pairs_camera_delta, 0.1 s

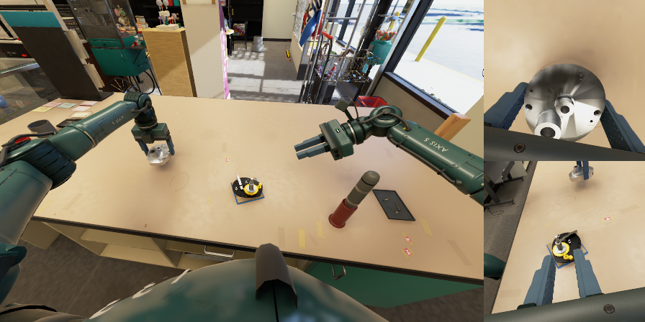R 171 -29 502, -87 33 37, 4 -69 72, 24. L -329 -36 687, 0 72 69, 100 -3 4, 88. Base. Camera 506, 0 -72 -69

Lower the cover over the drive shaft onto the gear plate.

R: position x=+0 y=+0 z=+0 | L: position x=+32 y=+3 z=-16 rotation rx=-0.5 ry=-5.0 rz=-4.8 grip=-10 | base forward=+0 left=+0 turn_left=+0.0
